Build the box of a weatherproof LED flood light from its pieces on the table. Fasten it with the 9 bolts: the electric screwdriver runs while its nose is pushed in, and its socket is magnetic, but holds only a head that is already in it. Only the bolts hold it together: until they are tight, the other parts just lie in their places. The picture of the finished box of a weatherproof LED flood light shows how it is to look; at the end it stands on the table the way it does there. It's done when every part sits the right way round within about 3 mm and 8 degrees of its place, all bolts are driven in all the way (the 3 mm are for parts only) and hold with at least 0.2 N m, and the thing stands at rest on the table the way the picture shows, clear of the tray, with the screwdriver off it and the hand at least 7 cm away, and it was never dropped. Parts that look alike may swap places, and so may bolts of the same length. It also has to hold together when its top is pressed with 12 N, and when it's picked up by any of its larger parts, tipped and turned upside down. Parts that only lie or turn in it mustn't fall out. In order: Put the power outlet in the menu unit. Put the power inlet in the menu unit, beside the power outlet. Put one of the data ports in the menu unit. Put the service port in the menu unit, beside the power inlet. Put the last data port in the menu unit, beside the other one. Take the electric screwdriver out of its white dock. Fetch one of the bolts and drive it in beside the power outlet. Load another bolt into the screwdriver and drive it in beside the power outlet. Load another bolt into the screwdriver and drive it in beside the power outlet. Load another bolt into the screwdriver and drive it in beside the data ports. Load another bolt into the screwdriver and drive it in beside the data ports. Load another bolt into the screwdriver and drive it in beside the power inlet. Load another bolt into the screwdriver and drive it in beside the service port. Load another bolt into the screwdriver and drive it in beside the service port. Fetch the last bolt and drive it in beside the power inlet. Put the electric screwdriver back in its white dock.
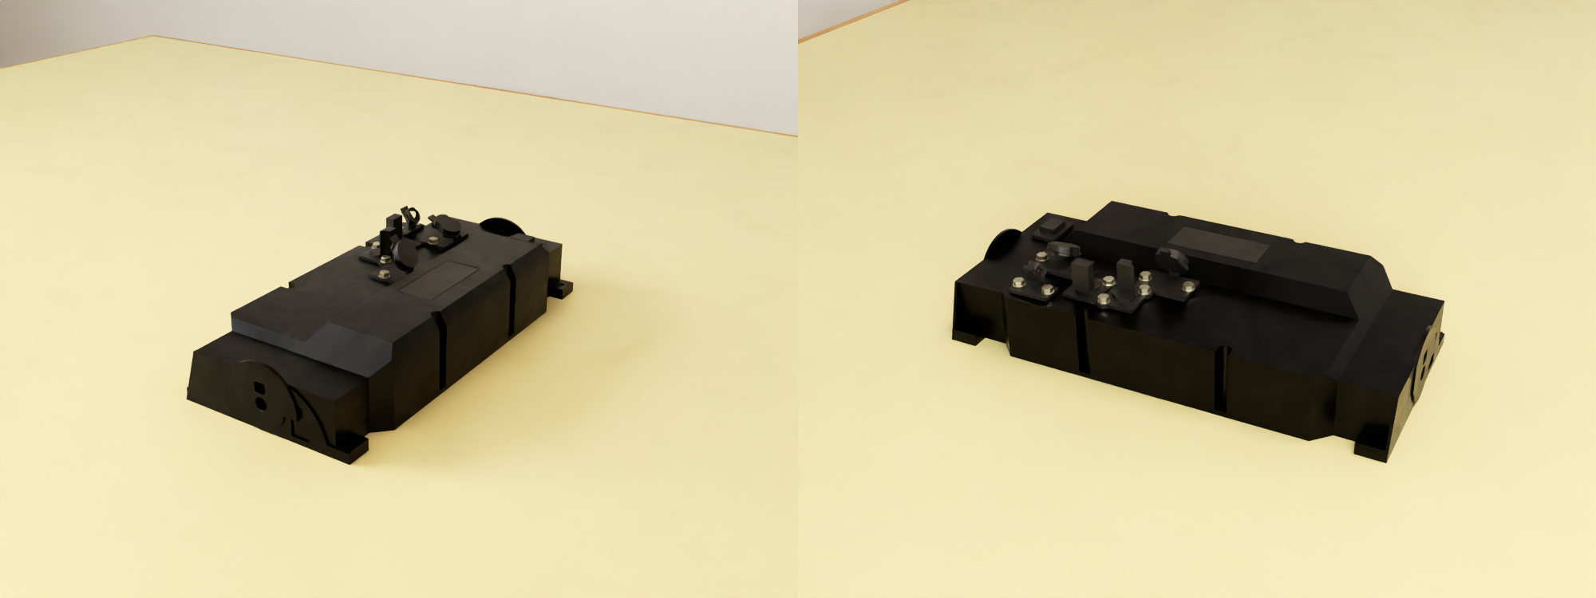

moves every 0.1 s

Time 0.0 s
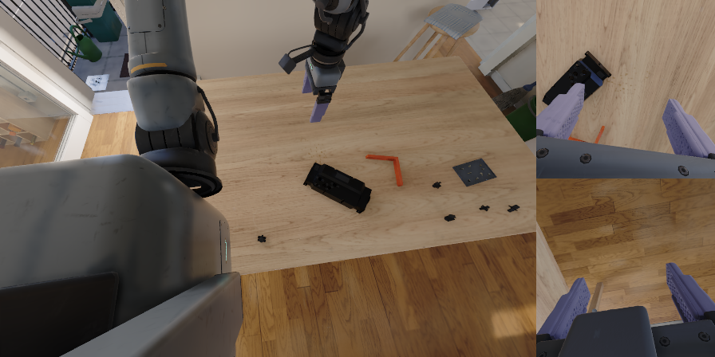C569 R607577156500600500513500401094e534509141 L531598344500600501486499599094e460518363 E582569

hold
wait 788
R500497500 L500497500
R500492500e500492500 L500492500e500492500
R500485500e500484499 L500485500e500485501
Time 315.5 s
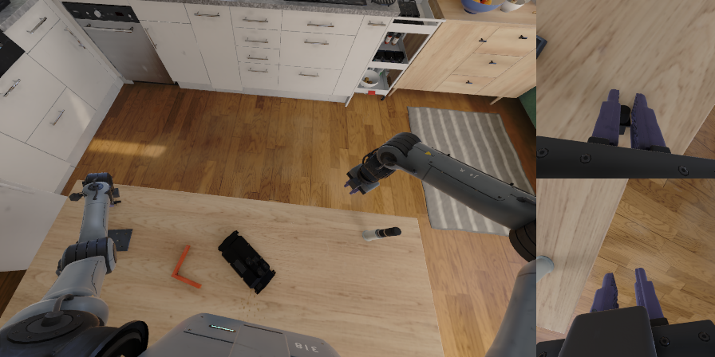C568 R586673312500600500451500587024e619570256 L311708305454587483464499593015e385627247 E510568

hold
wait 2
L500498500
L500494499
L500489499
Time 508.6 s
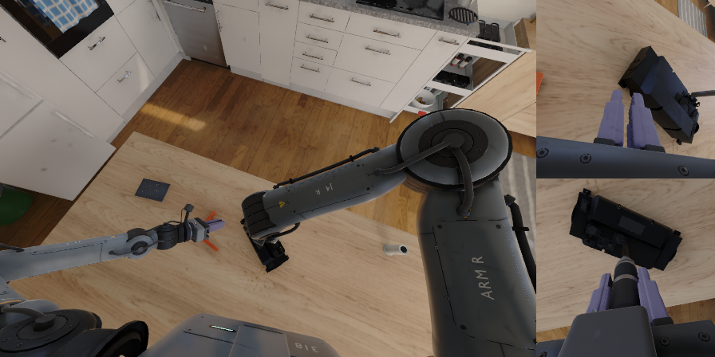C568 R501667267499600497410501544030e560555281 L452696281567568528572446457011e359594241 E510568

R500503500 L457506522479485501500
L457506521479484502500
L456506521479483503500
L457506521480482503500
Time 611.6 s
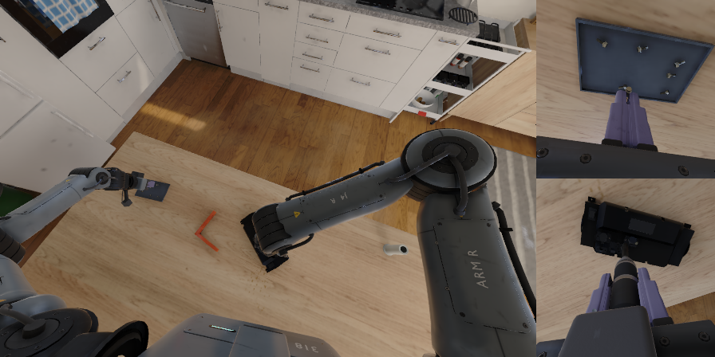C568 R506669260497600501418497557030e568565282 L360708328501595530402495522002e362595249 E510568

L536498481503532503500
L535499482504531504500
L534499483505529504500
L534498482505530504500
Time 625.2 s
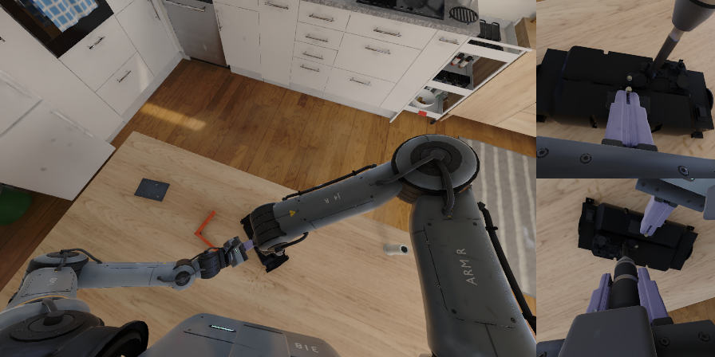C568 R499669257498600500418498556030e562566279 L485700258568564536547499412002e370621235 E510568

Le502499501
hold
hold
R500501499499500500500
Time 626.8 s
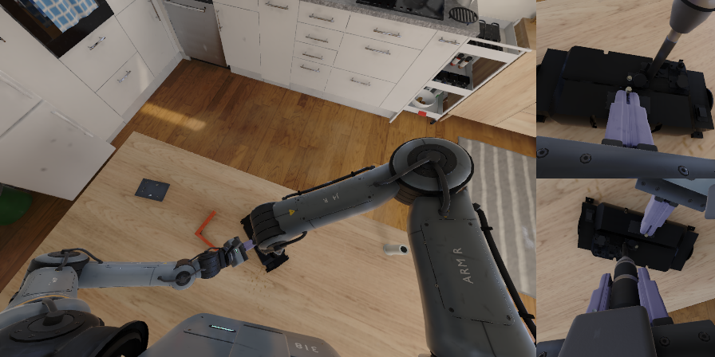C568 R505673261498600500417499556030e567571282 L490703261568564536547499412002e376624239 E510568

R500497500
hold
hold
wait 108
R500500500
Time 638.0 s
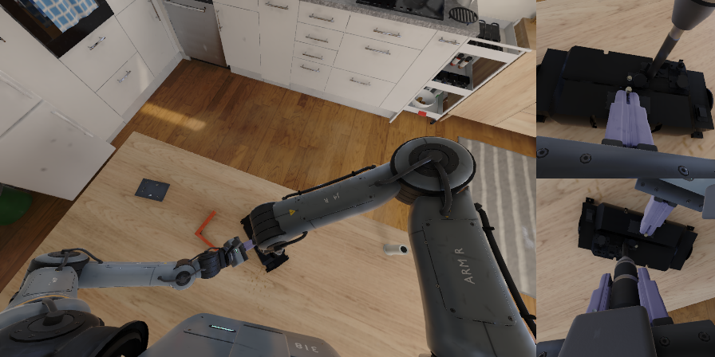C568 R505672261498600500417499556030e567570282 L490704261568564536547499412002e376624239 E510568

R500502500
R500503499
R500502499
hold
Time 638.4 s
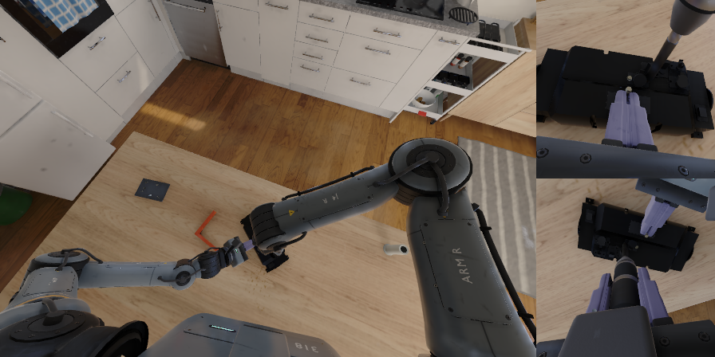C568 R505673260498600500417499556030e567571282 L490704261568564536547499412002e376624239 E510568

R500500500
hold
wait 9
R500501500
R500502500
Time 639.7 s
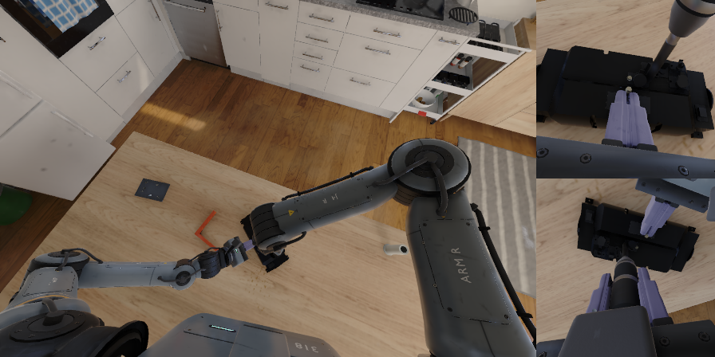C568 R505674260498600500417499556030e567572282 L490704261568564536547499412002e376624239 E510568

hold
R500500500
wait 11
R500501500
R500503500
R500504500
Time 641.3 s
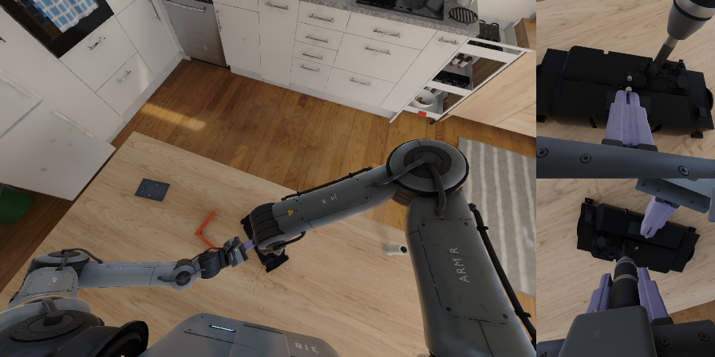C568 R504675260498600500417499556030e567572282 L490704261568564536547499412002e376624239 E510568

hold
R501503500
R501504500
hold
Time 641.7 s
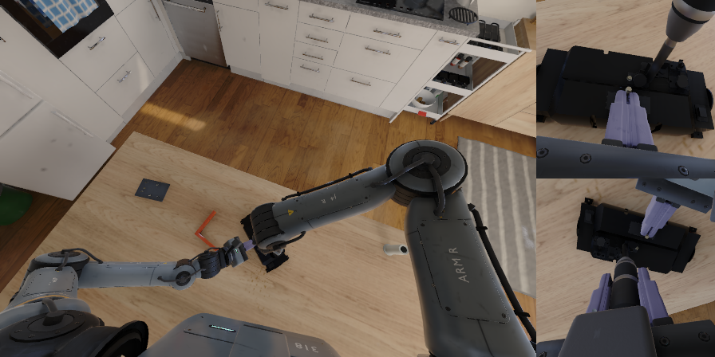C568 R505675260498600500417499556030e567573282 L490704261568564536547499412002e376624239 E510568

hold
R500503500
R501504500
hold
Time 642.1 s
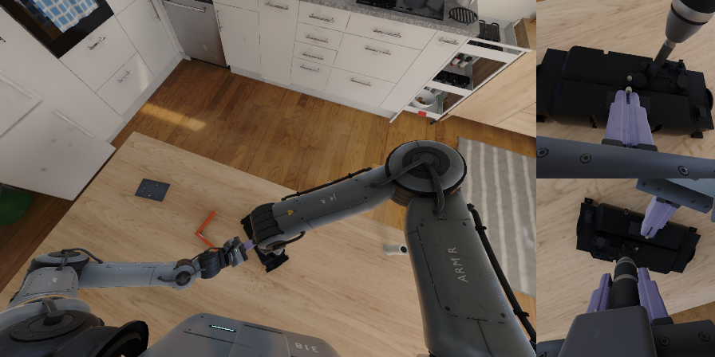C568 R504676260498600500417499556030e567573282 L490704261568564536547499412002e376624239 E510568

hold
hold
hold
Re509526497
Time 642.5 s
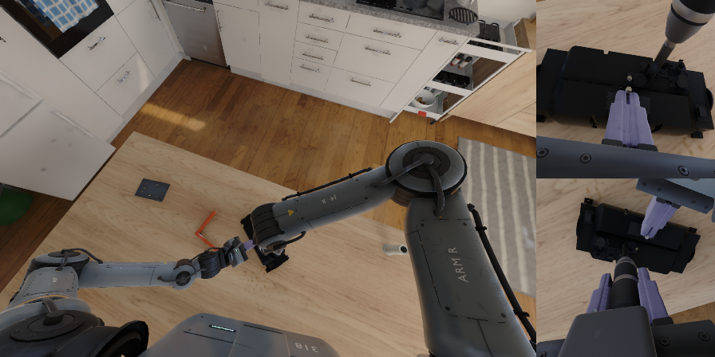C568 R504676260498600500417499556030e567573282 L490704261568564536547499412002e376624239 E510568

R500504500
hold
hold
hold
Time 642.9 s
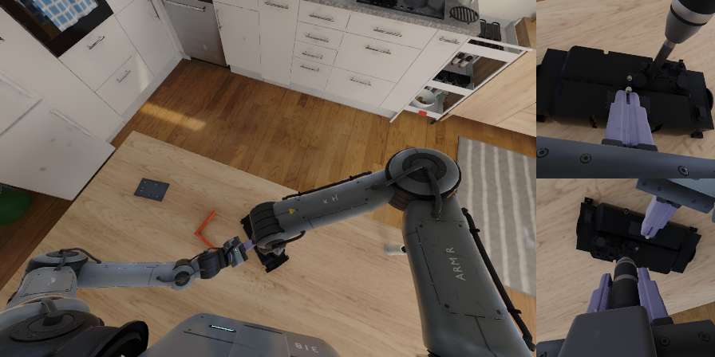C568 R499671257499600500417499556030e564575278 L485699258568564536547499412002e370621236 E510568

R500504500
hold
R500504499
hold
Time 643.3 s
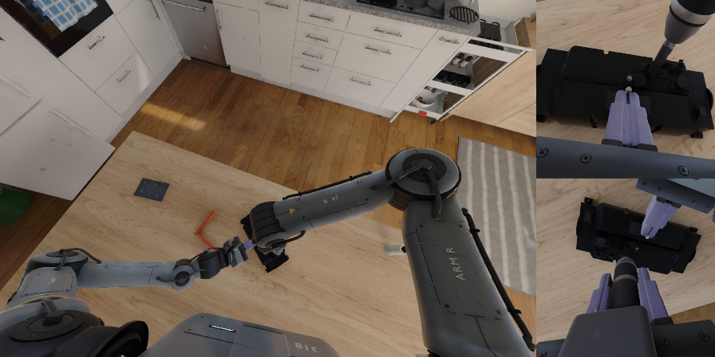C568 R499672257499600500417499556030e564575278 L484699258568564536547499412002e370621236 E510568

hold
R500505500
hold
hold
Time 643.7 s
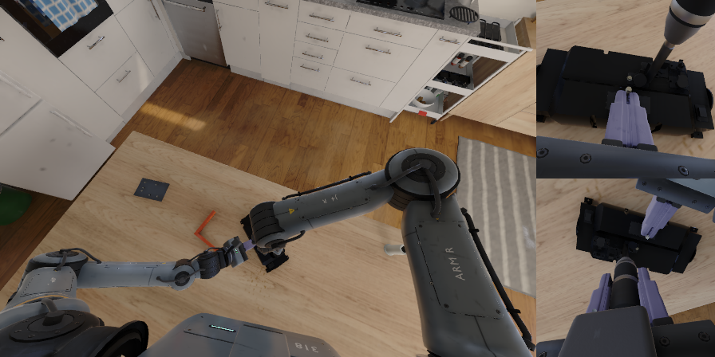C568 R499672257499600500417499556030e564575278 L484699258568564536547499412002e370621236 E510568

hold
hold
hold
hold
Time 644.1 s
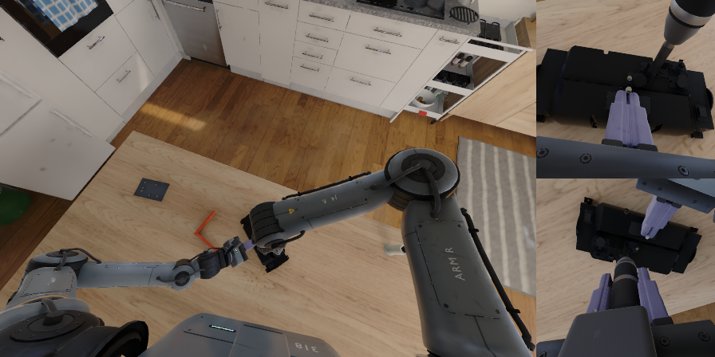C568 R499672257499600500417499556030e564575278 L484699258568564536547499412002e370621236 E510568

hold
hold
hold
hold
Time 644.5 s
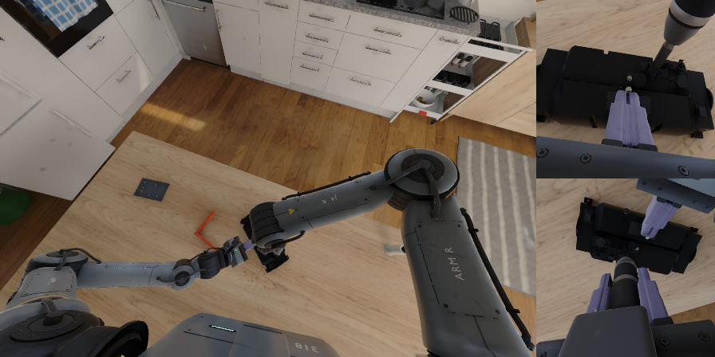C568 R499672257499600500417499556030e564575278 L484699258568564536547499412002e370621236 E510568

hold
R500505499
hold
hold
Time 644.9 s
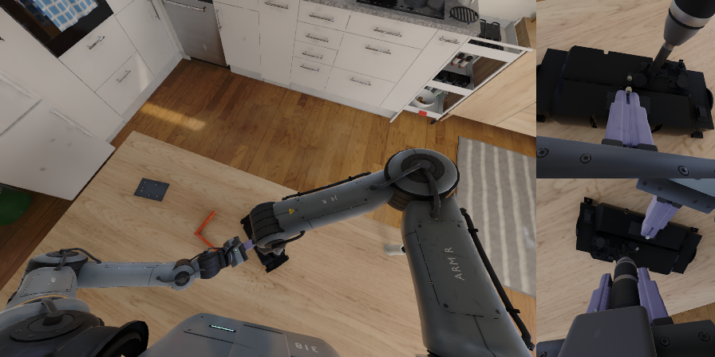C568 R499672257499600500417499556030e564575278 L484699258568564536547499412002e370621236 E510568

hold
hold
hold
hold
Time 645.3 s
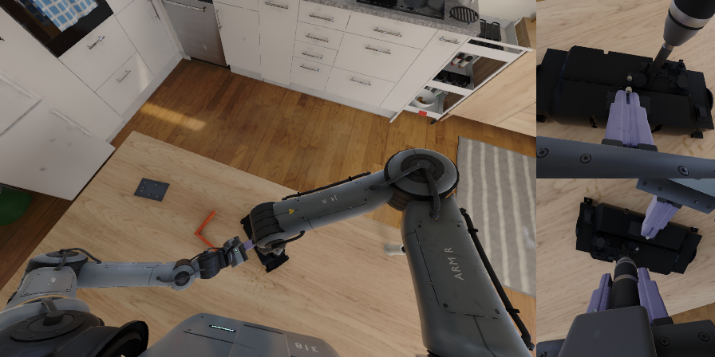C568 R499672257499600500417499556030e564575278 L484699258568564536547499412002e370621236 E510568

hold
hold
R501505500
hold
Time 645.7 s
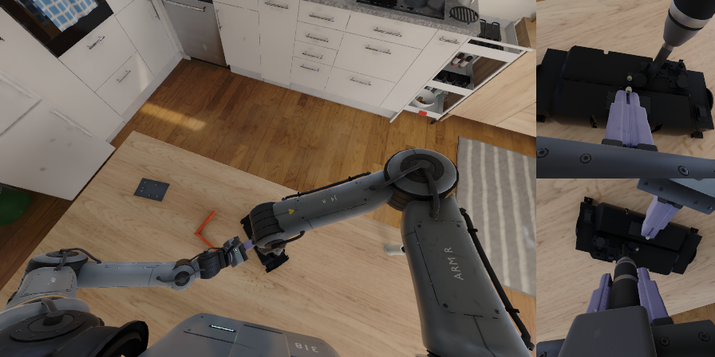C568 R499672257499600500417499556030e564575278 L484699258568564536547499412002e370621236 E510568

hold
hold
hold
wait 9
R500504499
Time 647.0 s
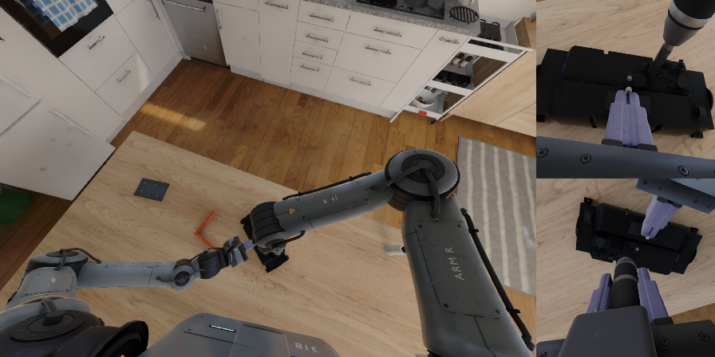C568 R499672257499600500417499556030e564575278 L484699258568564536547499412002e370621236 E510568

R500503500e497496501
R500500500e496491501
R500496500e497488501
R500491500
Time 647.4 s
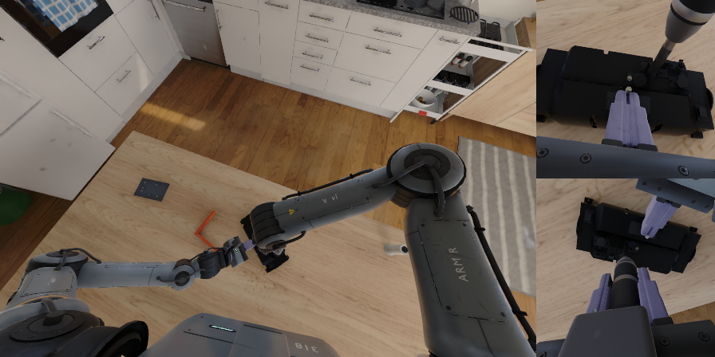C568 R499671257499600500417499556030e563572279 L485699258568564536547499412002e370621236 E510568

R500484500
R501480500
R501484500e500486500
R500490500
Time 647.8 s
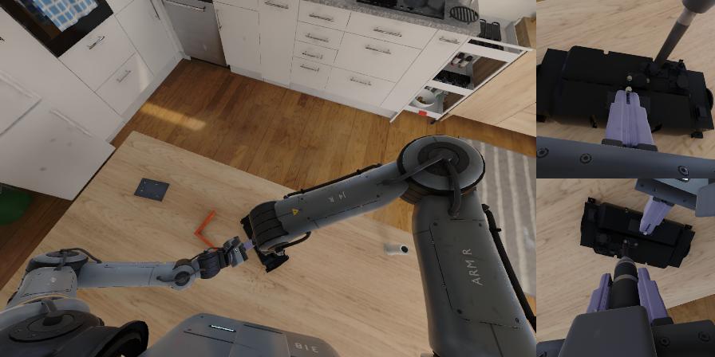C568 R499664257498600500417499556030e564566279 L485699258568564536547499412002e370621236 E510568

R500495500
hold
hold
hold
hold
hold
hold
hold
hold
hold
hold
hold
hold
hold
hold
hold
R500499500
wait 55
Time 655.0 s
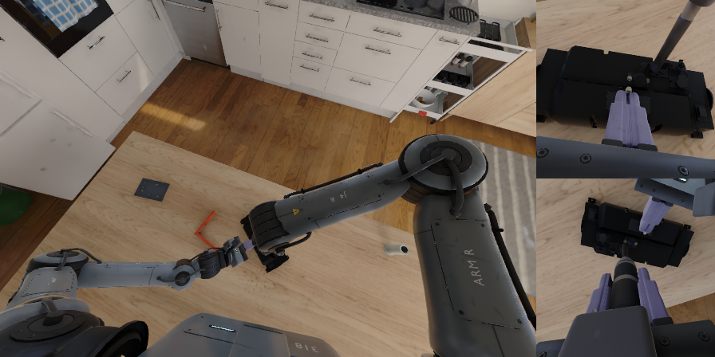C568 R499664257498600500417499556030e564566279 L485700258568564536547499412002e370621236 E510568

hold
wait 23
R500498500
R500494501500499500500 L499501500
R501488503500498500500 L500498500
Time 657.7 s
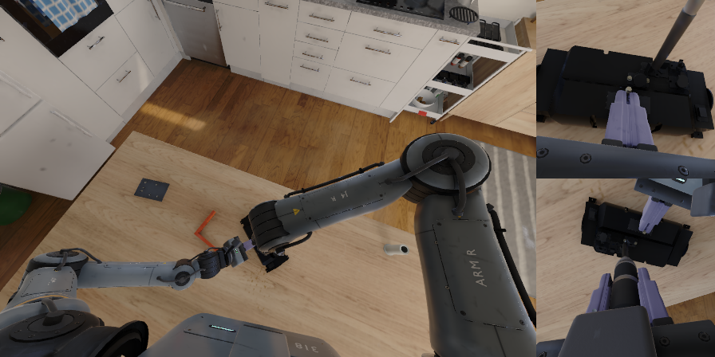C568 R499662258498600500417499556030e564565279 L484700258567565536547499412002e370621236 E510568

R502481505500497499500e500475499 L501491500
R502477506501496499500e498466497 L503485501501502499500
R502477506501496500500 L506485502501507497500
R502481504500497500500 L512488502502511494500
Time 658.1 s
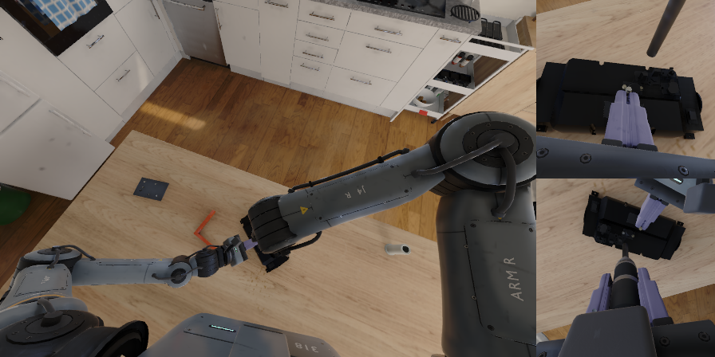C568 R500654260499600501415499552030e564554278 L485694258570563533543499410002e367619238 E510568

R502485504500498499500 L518493504503515491500
R501491502 L521499504503518490500
R500496501500499500500 L521502504503516491500
L519502503502512493500
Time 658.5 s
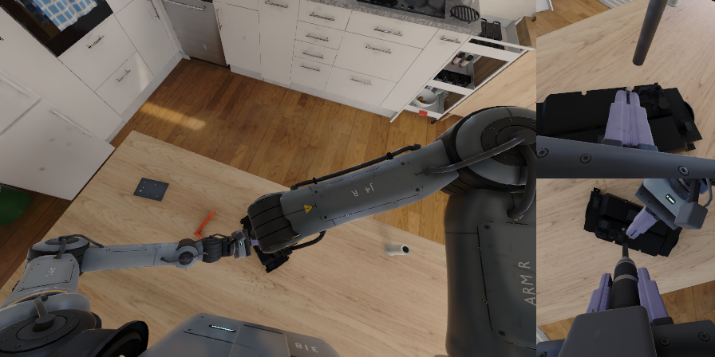C568 R501648261500600501413499549030e565550277 L495692260585550516519499402002e371618244 E510568

L514503501501507496500
R500499500 L509502500500503498500
hold
hold
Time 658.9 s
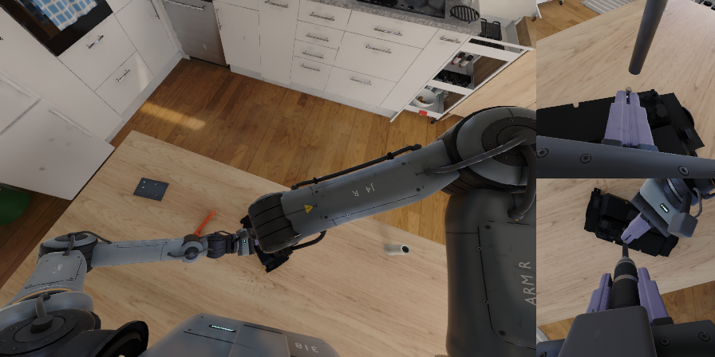C568 R501648261499600501413499549030e565550277 L498693260587548512514499401002e374620246 E510568

hold
hold
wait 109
L500498501
L500490501500501499500
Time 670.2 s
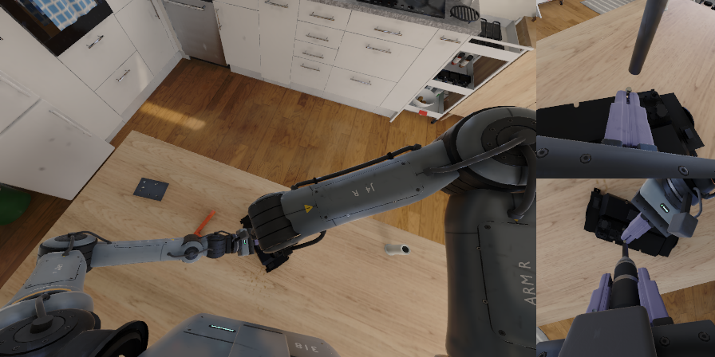C568 R501648261499600501413499549030e566550277 L498692260587548512514499401002e374620246 E510568

L500480500
L500478500500501499500
L500487500500501499500
hold
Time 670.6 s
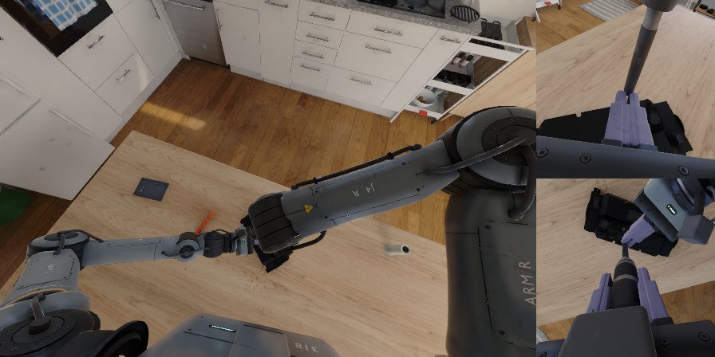C568 R501648261499600501413499549030e566550277 L498685260588547511513499401002e371617247 E510568

hold
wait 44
L500500500500500500515
L500500500500500500509
hold
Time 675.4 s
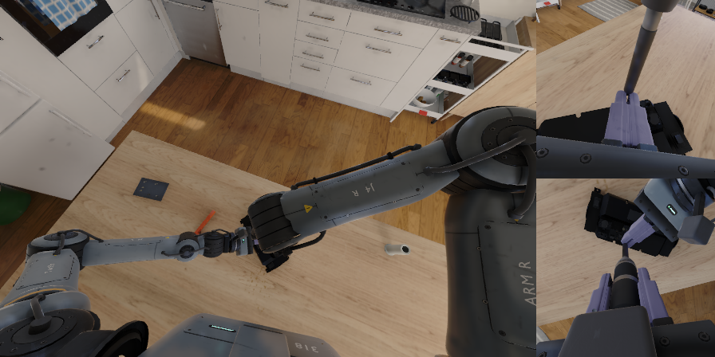C568 R501648261500600501413499549030e565549277 L498685260588547511513499401003e371617247 E510568

hold
hold
hold
hold
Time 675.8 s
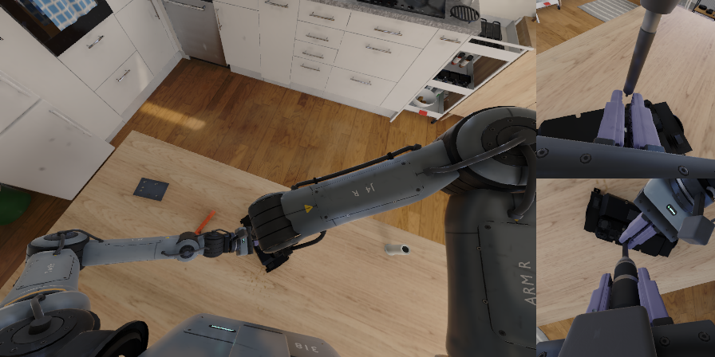C568 R501648261499600501413499549030e566550277 L499685260588547511513499401011e371617247 E510568

L498500500
L495500500
L487500500
L479499500500500501500
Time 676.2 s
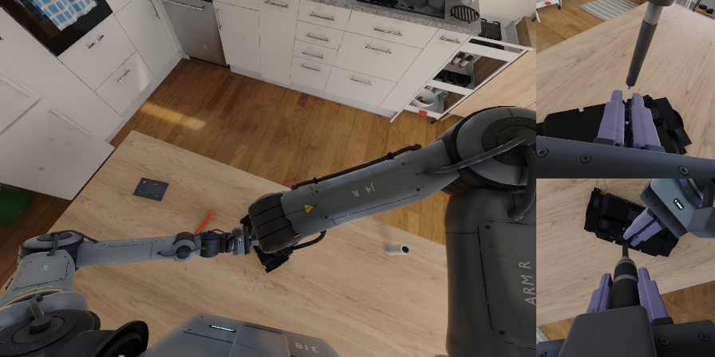C568 R501648261499600501413499549030e566550277 L494685260588547511513499401011e369615246 E510568

R499501500 L469500503499500504500
R499503500 L461502507498500506500
R498507501 L457505513497500509500
R498512501499500499500 L456507515495500511500
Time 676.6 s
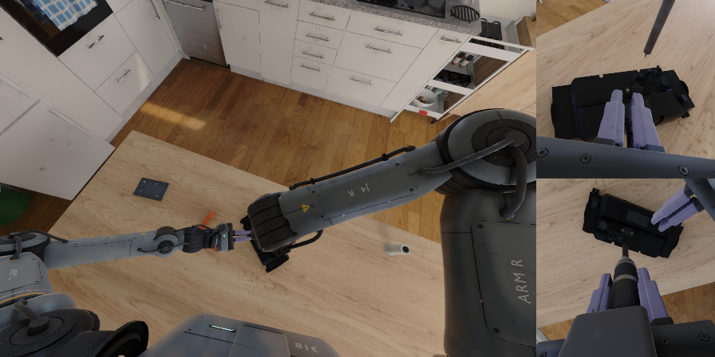C568 R500651261499600501413499550030e564552278 L479687264583555509513497401011e361606245 E510568

R499517501 L456506517495499512500
R498520500500500499500 L455505517496499512500
R499519500500500499500 L454505517496500512500
R499516500 L453506517496500513500
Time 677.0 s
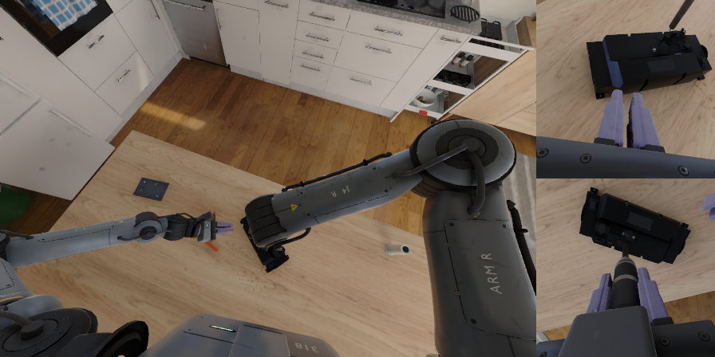C568 R499661261501600500413501550030e561558279 L457690272570571505515493401011e355594245 E510568

R500511501 L453506518496499513500
R500508500 L453505519496499512500
R500504500500500499500 L454505519496499512500
L456505518496499513500
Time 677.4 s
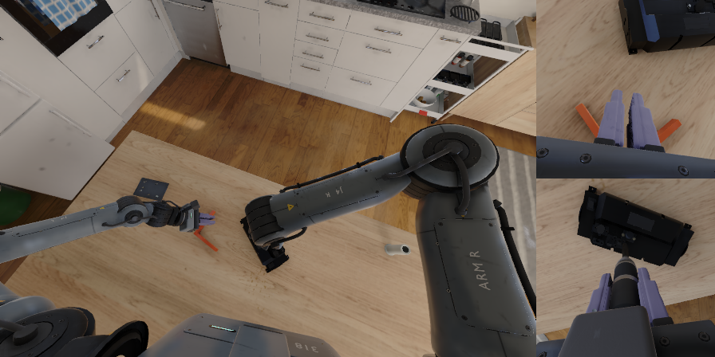C568 R499663261502600500413502549030e561560279 L436691279555583502519490402011e353584243 E510568

L456505517496499513500
L454505517496499513500
L453507517497499513500
L454507518497498513500
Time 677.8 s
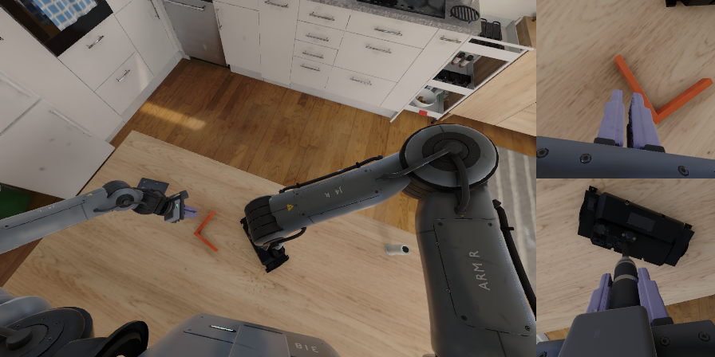C568 R499663261502600500413502549030e560560279 L416693287538592498523489403011e353582243 E510568

L454507517497498513500
L454506518497499513500
L453505518497499513500
L452505519497498513500
